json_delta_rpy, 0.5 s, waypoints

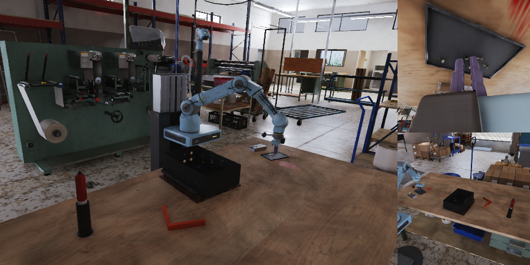R 651 178 31, 0 0 -100, 26 -96 0, 10. Base. Camera 1346 -1223 559, -67 69 -28, 71 71 4

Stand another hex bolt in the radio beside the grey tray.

{"arm": {"position": {"x": 0.4, "y": 0.8, "z": -14.5}, "rotation": {"roll": 0.1, "pitch": 0.1, "yaw": 0.1}}, "base": {"forward": 0.0, "left": -0.2, "turn_left": 0.0}}
